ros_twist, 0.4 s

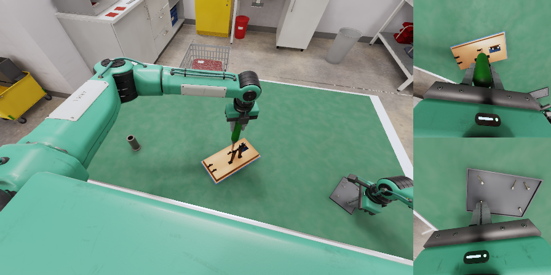R 449 -543 15, 0 -1 -100, 96 -28 0, 2. L 572 -6 230, 3 1 -100, 35 -94 1, 33. Base. Camera 126 15 773, 56 14 -82, 23 -97 0

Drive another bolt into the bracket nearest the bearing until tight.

right_twist: {linear: {x: 0.000, y: 0.000, z: 0.000}, angular: {x: 0.00, y: 0.00, z: 0.00}}
right_gripper: {position: 0.000}
left_twist: {linear: {x: -0.001, y: 0.003, z: -0.007}, angular: {x: 0.00, y: 0.00, z: 0.00}}
left_gripper: {position: 0.023}
cmd_vel: {linear: {x: 0.000, y: 0.000}, angular: {z: 0.000}}
